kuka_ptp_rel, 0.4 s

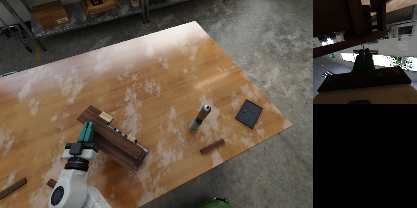R joints -102 36 88 59 -138 -58 114, 772 327 194, 90 -42 -10, 42 91 -1, 6. Torso joints 575. Base. Head -24 62. Camera 501 169 718, 43 -19 -88, -41 -91 0

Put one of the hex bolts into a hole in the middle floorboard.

PTP_REL {A1 0.26, A2 -0.11, A3 -0.19, A4 -0.54, A5 -0.12, A6 -0.25, A7 0.37}
GRIP(0.4)
